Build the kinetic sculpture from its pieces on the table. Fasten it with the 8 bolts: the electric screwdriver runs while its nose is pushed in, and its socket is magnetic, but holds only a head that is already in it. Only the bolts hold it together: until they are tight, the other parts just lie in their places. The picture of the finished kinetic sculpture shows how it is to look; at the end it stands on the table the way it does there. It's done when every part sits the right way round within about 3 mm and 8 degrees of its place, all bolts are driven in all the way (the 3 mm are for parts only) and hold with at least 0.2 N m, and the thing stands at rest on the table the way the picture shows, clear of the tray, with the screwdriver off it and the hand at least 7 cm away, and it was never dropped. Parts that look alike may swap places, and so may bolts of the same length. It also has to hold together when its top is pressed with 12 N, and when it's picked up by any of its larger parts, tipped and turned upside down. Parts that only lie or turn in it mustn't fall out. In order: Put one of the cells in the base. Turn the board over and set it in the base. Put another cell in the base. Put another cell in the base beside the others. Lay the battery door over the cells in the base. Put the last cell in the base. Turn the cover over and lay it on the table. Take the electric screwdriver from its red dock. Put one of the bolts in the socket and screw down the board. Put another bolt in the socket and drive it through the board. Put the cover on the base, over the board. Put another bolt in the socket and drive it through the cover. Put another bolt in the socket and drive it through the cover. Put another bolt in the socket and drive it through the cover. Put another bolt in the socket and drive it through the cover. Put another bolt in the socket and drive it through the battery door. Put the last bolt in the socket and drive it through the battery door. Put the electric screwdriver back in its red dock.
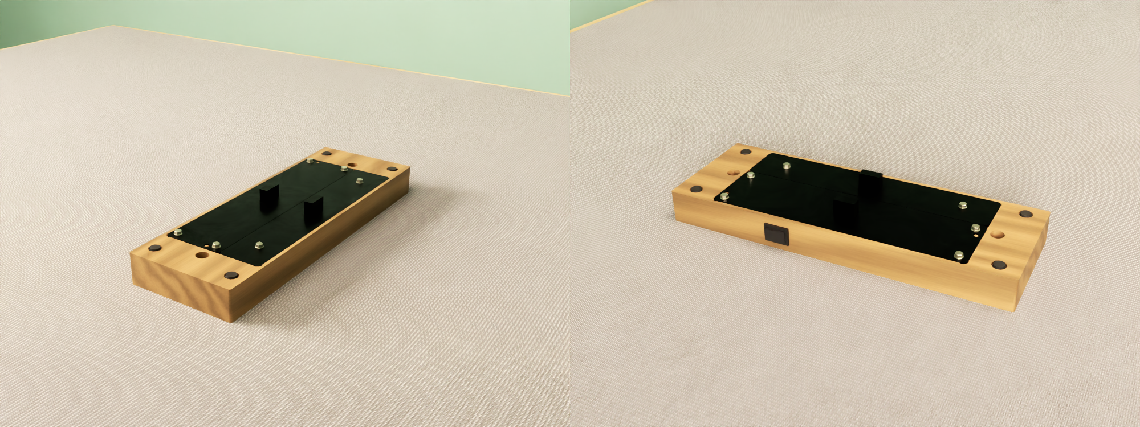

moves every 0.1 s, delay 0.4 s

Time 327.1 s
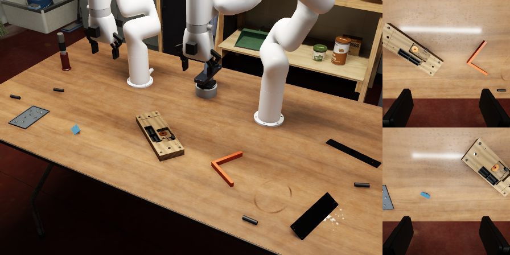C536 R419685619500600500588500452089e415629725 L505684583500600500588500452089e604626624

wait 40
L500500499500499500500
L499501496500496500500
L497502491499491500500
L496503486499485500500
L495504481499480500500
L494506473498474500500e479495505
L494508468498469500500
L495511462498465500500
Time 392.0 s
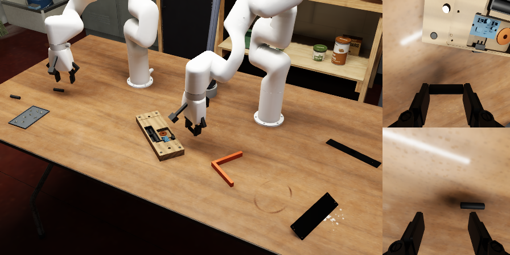C536 R356746679500600500403500523063e436623710 L499745584496599511444489582048e576623625

L450503519500506502500
L454506517500503501500
L469510512
L484513507500501501500
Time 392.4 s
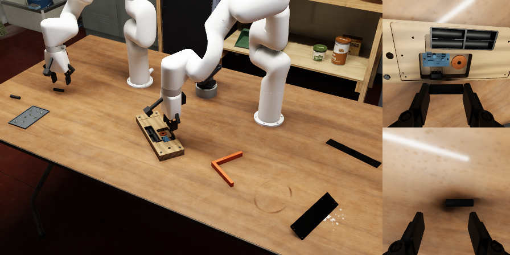C536 R350750684500600501403500526063e428623706 L476745593495599512456487589048e564626618

R500500500 L495510501
L499504500
hold
hold
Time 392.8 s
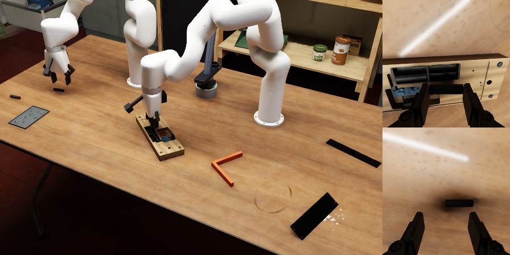C536 R350750684499600501403499526063e429623706 L460748600495599513460486591048e551631613

hold
hold
hold
hold
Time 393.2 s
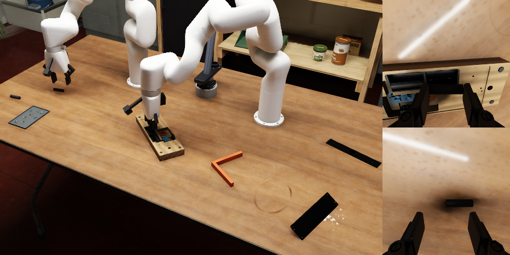C536 R350750684499600501403499526063e429623706 L459750600494599513461486591048e549632612

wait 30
R498502501 L500503500
R494505503 L501506500
R490511506 L502508499
R487517508 L502505497
R489520507 L502503497498500499500
R494516503 L500503499495500497500
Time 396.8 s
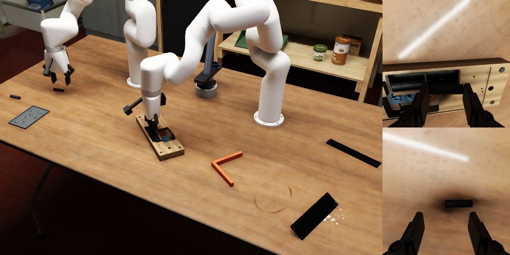C536 R350751684499600501403499526063e428624706 L460751600494599513461486591048e549632612

R498510501499500500480 L499503501493500496500
R500505500 L499504501491500496500
L499504501492500497500
L499504501
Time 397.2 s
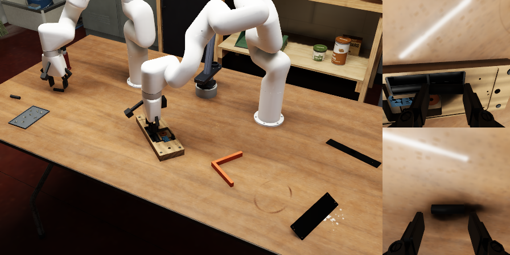C536 R345757687500600501403500526063e420625701 L460753599495599511461488591048e548633612

L500503501
hold
R500497500500500500493
R499493501500500500504 L500500500
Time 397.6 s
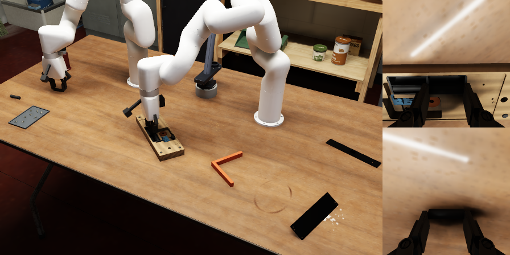C536 R345759687500600500403500526049e418626699 L460754600500600500460500592048e546634614

R499489501
R500489500
R500491499
hold
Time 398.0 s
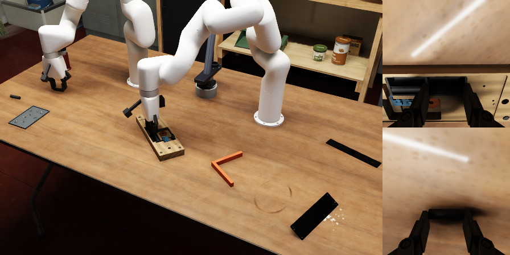C536 R345759687500600500403500526048e418626700 L460755600500600500460500592048e545634614

hold
hold
hold
hold
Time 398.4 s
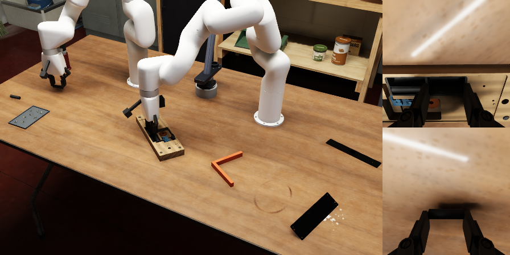C536 R345755687500600500403500526048e421625702 L460755600500600500460500592048e545634614

hold
hold
hold
hold
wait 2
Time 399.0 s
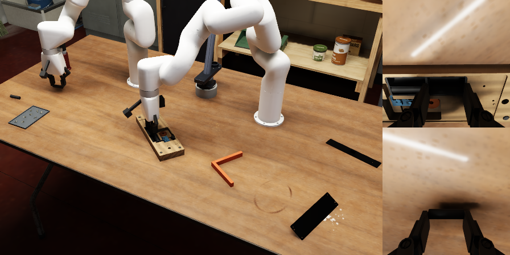C536 R345755687500600500403500526048e421625702 L460755600500600500460500592048e545634614

hold
hold
hold
hold
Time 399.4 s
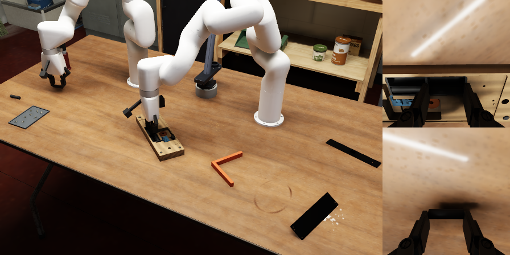C536 R345755687500600500403500526048e421625702 L460755600500600500460500592048e545634614

hold
hold
hold
hold
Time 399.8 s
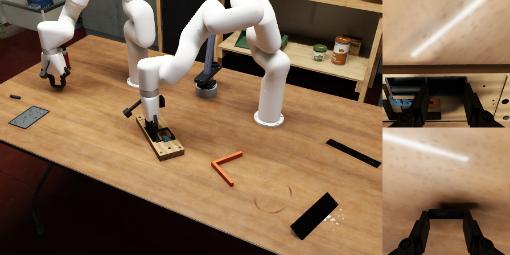C536 R345755687500600500403500526048e421625702 L460755600500600500460500592048e545634614

hold
hold
hold
hold
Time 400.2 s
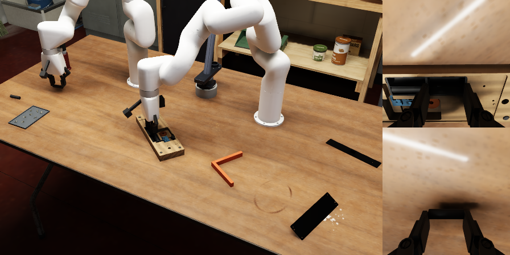C536 R345755687500600500403500526048e421625702 L460755600500600500460500592048e545634614

hold
hold
R501499500 L500500500500500500514
R503494498 L500500500500500500510
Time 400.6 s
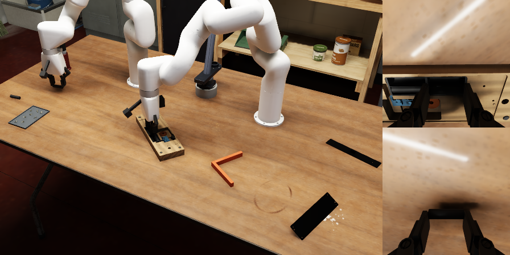C536 R345755687500600500403500526048e421625702 L460755600500600500460500592048e545634614

R508488494500501500500
R520483484500502500500
R532483475500504499500
R540486468500507499500
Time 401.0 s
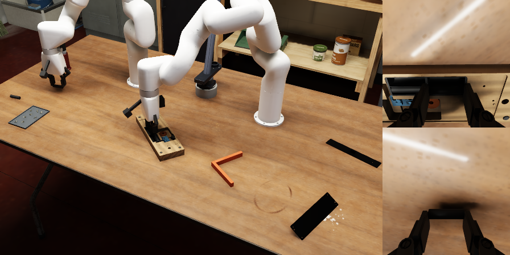C536 R345754687500600500403500526048e422625702 L460755600500600500460500592053e545634614

R543492468499510499500 L500499500
R545496466498511499500 L500493500
R545498467498511499500 L501484499
R546498467499510498500 L509475494500498500500
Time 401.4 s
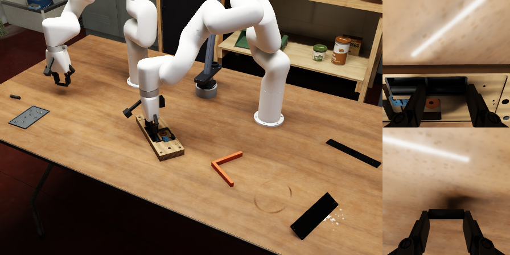C536 R355748679500600500405500530048e431623707 L460755600500600500460500592058e545634614

R547499467499510498500 L520472489500496500500
R546499467498511498500 L533474482500492500500
R544500468498511499500 L542478478500488499500
R543500465498511499500 L548482474500485499500
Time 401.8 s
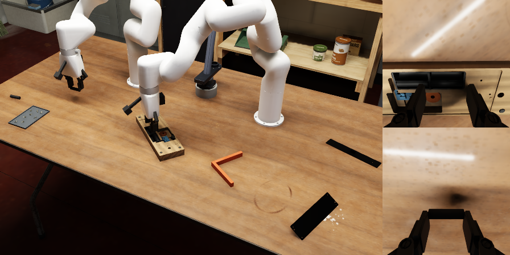C536 R374746665500600498411501545048e442623714 L460750599500600500460500592058e547633615

R543500464498511498500 L549483474500485500500
R542498464498511498500 L550486474501486499500
R544497464498510498500 L551485471501485499500
R546498465498510498500 L550485470500485499500
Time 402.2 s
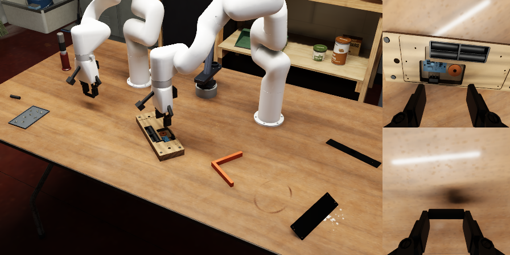C536 R393746650502600496419504559048e448624718 L475740591500600500448500585058e561627619

R544499466498511498500 L546486470500486500500
R545498465498511498500 L544488470500486500500
R545498465499511498500 L544490472500486499500
R547499465499511498500 L544494475500487499500
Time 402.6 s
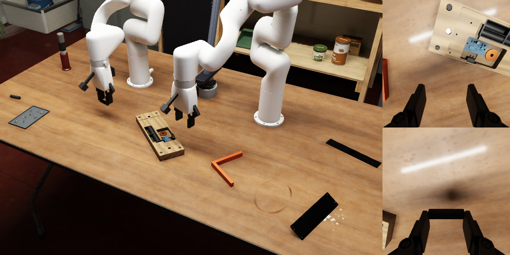C536 R411745635503600494430506571048e448624717 L496733579500600500431500572058e576623625

R547501466499511498500 L542498477500489499500e515502507
R545502467498510498500 L529503485500494499500
R542502465498509498500 L516505491
R541506466499508498500 L507505496
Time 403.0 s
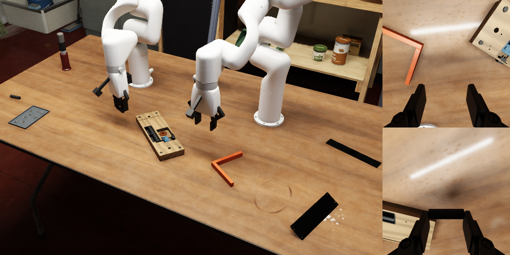C536 R430744620504600491443509581048e446623710 L515729567500600500418500557058e587623631

R536510472499505499500
R526514481
R513514490499501500500
R503511497
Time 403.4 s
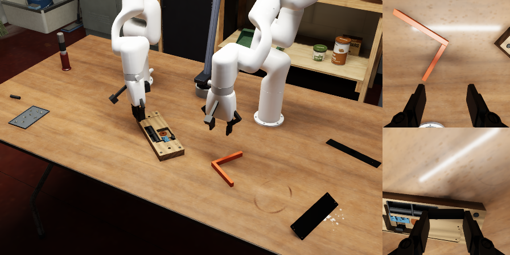C536 R449745606505599489455512589048e441624698 L526730561500600500413500550058e591624633

hold
hold
hold
L500500500
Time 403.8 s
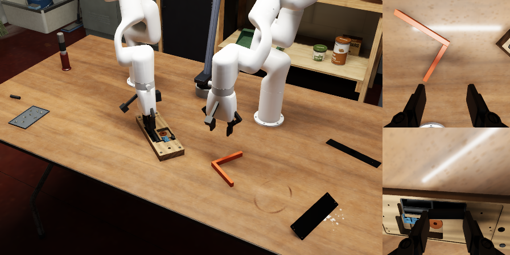C536 R458751599505599489459512590048e435626685 L526730561500600500413500550058e591624633

hold
hold
hold
hold
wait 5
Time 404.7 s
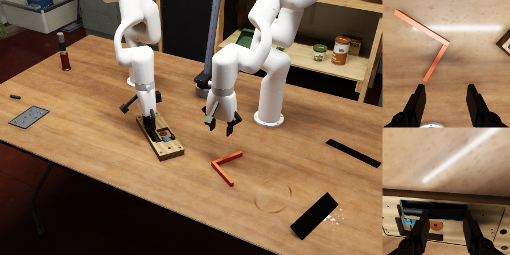C536 R458751599505599488459513590048e435627684 L526730561500600500413500550058e590624633

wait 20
R500501500
R500503501
R500505502
R499504503
R498503503501499500500
R499502501503500501500
R500503500506500503500
R500504500508500504500
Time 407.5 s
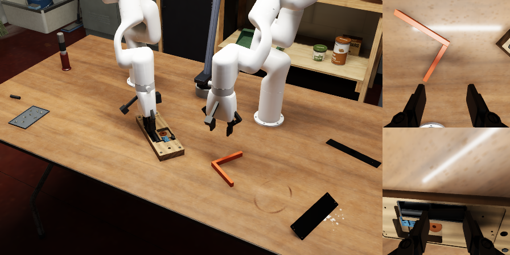C536 R458753599505599488459513590048e435627683 L526730561500600500413500550058e590624633

R499505499508500504500
R499505499506500503500
R500504500
hold
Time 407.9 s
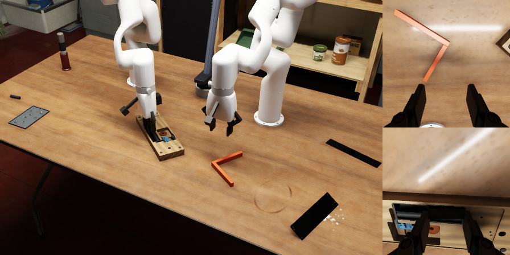C536 R458754599503600494458506590048e434627682 L526730561500600500413500550058e590624633

hold
hold
hold
hold
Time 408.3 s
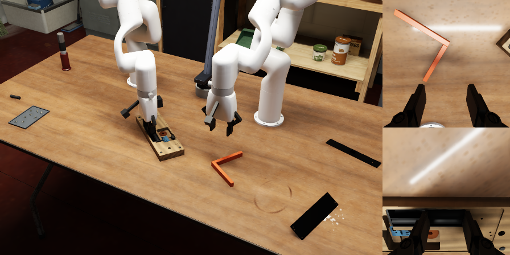C536 R458755599499600501458499591048e433629677 L526730561500600500413500550058e590624633

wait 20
R500501500501500500515
R500501500501500500510 L502494500
L505487501500500500462
L520485501500498500500
L539491502500495500500
L551498503500489500500
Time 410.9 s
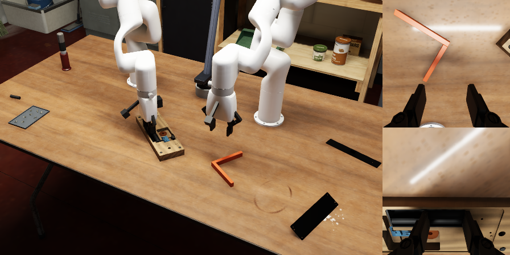C536 R458755599500600501458499591050e433629677 L526730561500600500413500550058e590624633

R500499500 L552504505500485500500
R500493499 L555509506501483500500
R500486499500500500504 L557509505500482500500
R491480503 L556508505500482499500
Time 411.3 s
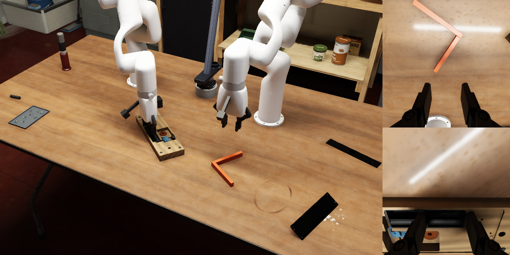C536 R458755599500600502458498591058e433630677 L538725561500600499411500545038e597625640

R479478511500499500500 L556508504500482499500
R464480516500498500500 L555509504500482499500
R455486520500495500500 L554510504500482499500
R450493523501494500500 L554509503500482499500
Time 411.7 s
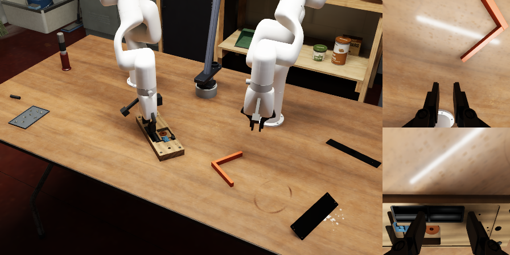C536 R457751599500600501458499591058e434629679 L561728563499600500402499521020e604631654

R452497523500493499500 L554508501500482499500
R450499524500492500500 L555510502500481499500
R449500523500492500500 L554511503500482499500
R450499520500492500500 L554511504500482499500
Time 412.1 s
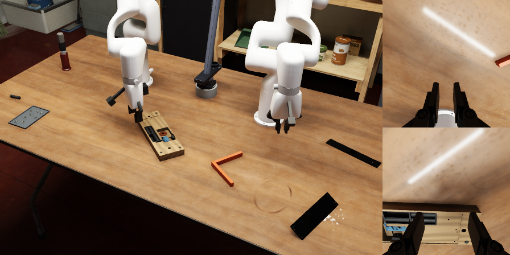C536 R441744606499600501454499589062e437624692 L585732565499600500400499495020e600635664

R447499519500492500500 L556510505500481499500e493489480
R450499520501491500500 L556509505500481499500
R450499521500492500500 L557507504500482498500
R453501521500492500500 L555509503500482499500
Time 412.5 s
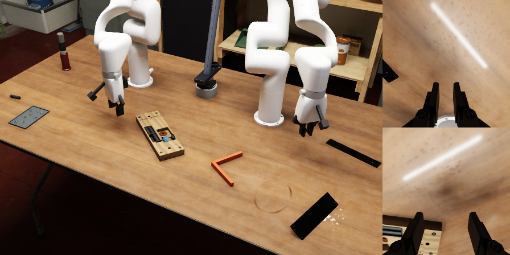C536 R421744616500600501444499583062e440623700 L607736566499600500405499469020e593633663

R453503521500492501500 L555512502500482499500
R451503522500492501500 L555517503500485499500
R450500522500492500500 L549520504500490499500
R448499522500492500500 L535519504
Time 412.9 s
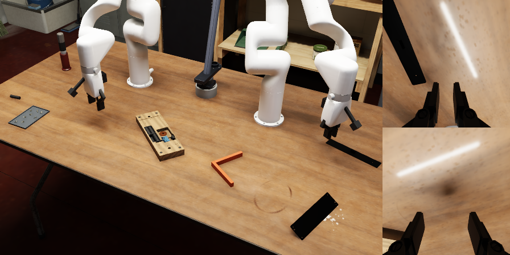C536 R400743625500600500434500575062e439623703 L630740568499600500417500445020e591628653

R447499521500492500500 L519516502499498498500
R449499520500492500500 L507510499
R451498521500493500500
R452498522500493500500
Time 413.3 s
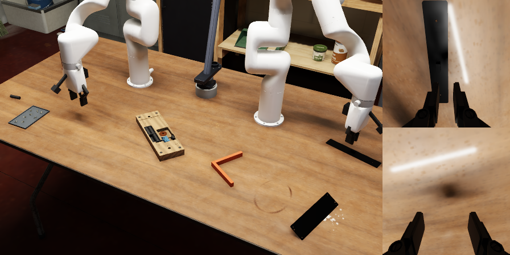C536 R379744635500600501425499566062e435623702 L652748570499600501429500429020e593624632

R452499522500492501500
R449500523500492501500 L500500500
R450501522500492500500 L500500500
R449501524500492500500e471509495
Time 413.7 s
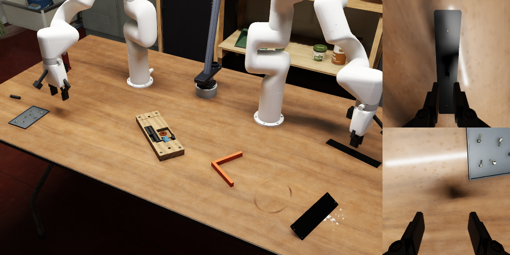C536 R357743644500600501418500557062e427624698 L655751570500600500430500429020e593624622

R448501525500492500500
R449501523500492500500
R450502521500493500500
R454505519500495501500
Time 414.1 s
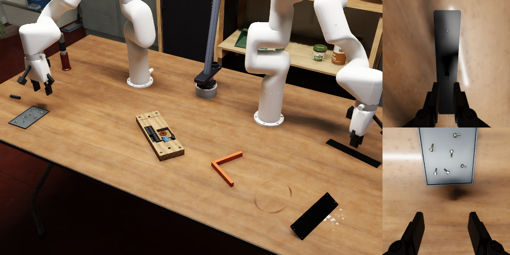C536 R336743654500600501412500547062e418627695 L655751570500600500430500429020e593624622

R458509517500496501500
R469512512
R484514507
R495510500
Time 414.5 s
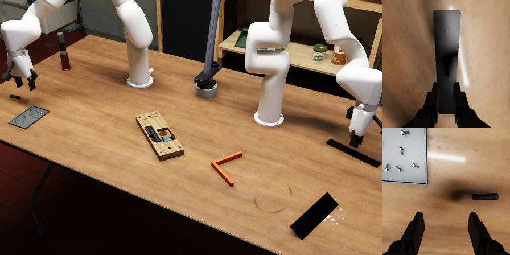C536 R315744664500600501407500537062e405632694 L655751570500600500430500429020e593624622

hold
hold
R500500500
hold
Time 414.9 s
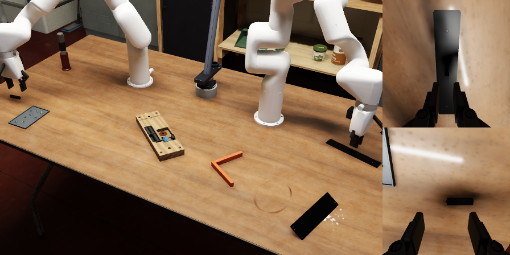C536 R305749668500600501406500534062e395638693 L655751570500600500430500429020e593624622

hold
hold
hold
hold
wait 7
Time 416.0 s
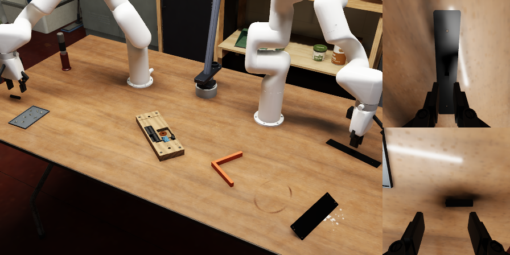C536 R304750668499600501406499534062e395638692 L655751570500600500430500429020e593624622

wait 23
R498502502 L500503500
R494507504 L499508499
R490513508499500499500 L499513499
R487519509 L499516499
R488518508 L500516500
R495516503 L500515502
R498509501 L500510502
L499505501
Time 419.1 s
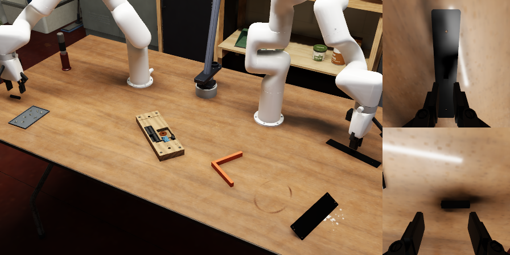C536 R302753670500600500406500534062e392640692 L655754569500600500430500429020e592624617

hold
R500499500500500500480 L500500500500500500480
hold
R500500500
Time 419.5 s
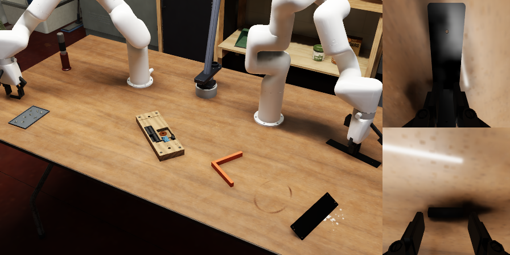C536 R299759672500600500406500534062e388644692 L654760570500600500430500429020e591626607

hold
hold
hold
hold
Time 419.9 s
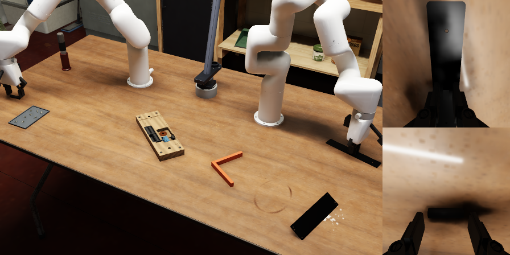C536 R299759672500600500406500534062e388644692 L654760570500600500430500429014e591626607

R500500500500500500493
R500500500500500500504
R500497500 L500496500
R500493500 L500490500
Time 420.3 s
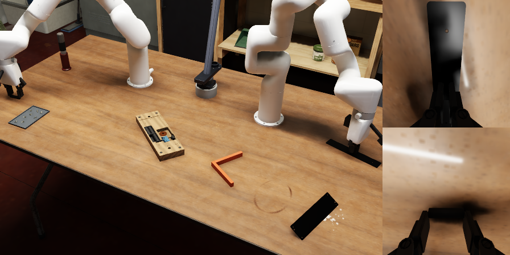C536 R299759672500600500406500534048e388644692 L654760570500600500430500429007e591626607

R500489500 L500486499
R500488500 L499486500
R500492500 L500489500
R500496500
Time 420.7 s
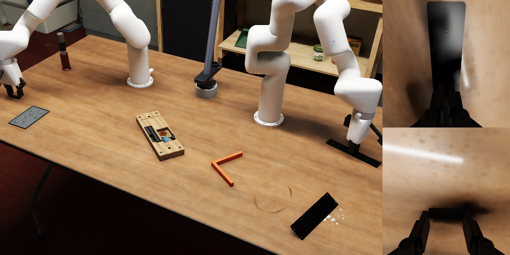C536 R299759672500600500406500534048e388644692 L654760570500600500430500429007e591626608

hold
hold
hold
hold
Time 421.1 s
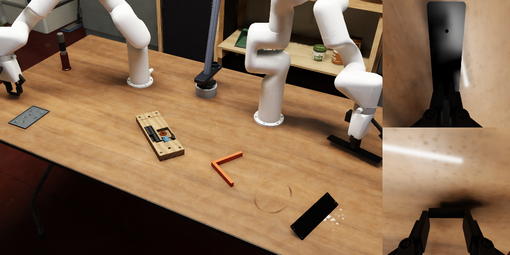C536 R299755672500600500406500534048e389642693 L654754570500600500430500429007e592624617

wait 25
R502496499
R505490498
R516486493
R531485487500502500500
R541488480500504500500
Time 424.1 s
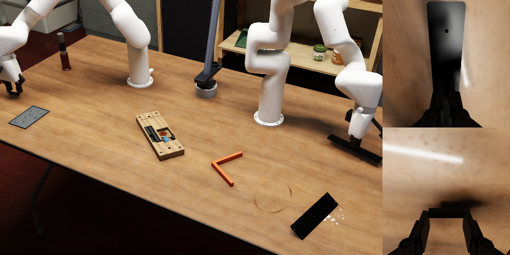C536 R299754672500600500406500534048e390642693 L654754570500600500430500429007e592624617

R544490477500505499500
R547494476499506499500
R549496475499507499500
R551497475499507499500
